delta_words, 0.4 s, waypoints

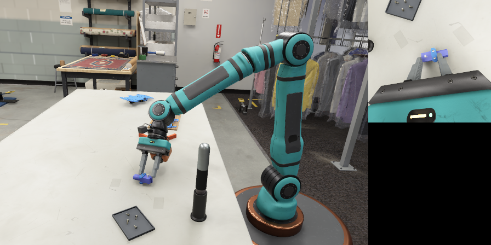R -102 498 835, -16 80 -58, -94 6 35, 37. Base. Camera 534, 2 34 94, 100 -5 0

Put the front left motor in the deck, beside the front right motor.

R up 11 away 1 tipaway 0 close 36
